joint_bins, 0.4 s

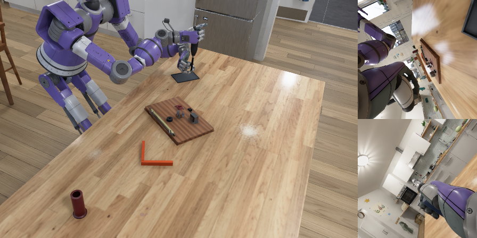R joints 87 -4 -66 90 -24 -48 156, 580 263 1110, 35 93 8, 93 -35 6, 0, tips 65 95 80, 21 36 77, 5 34 74, -11 32 72. L joints 41 24 9 94 97 -72 -150, 569 201 887, 90 -38 -19, 39 92 -2, 0, tips 17 -41 104, 20 -52 108, 6 -45 66, -10 -42 59. Torso joints 382. Base. Camera 1054 -1205 1717, -28 74 -62, 91 41 8

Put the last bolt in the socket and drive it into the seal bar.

128 128 128 128 128 128 128 0 128 128 128 128 128 128 128 128 128 128 128 128 126 129 129 129 129 128 128 0 128 129 129 128 128 129 128 128 128 128 128 127 128 128 128 128
